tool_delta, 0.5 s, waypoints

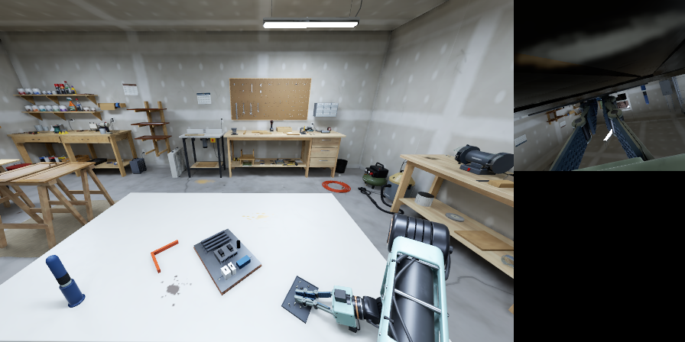R 169 698 434, -88 30 37, -39 0 -92, 11. Base. Camera 719, 0 37 93, 100 0 0

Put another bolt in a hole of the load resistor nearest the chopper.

R500500502500500501500 B500500500
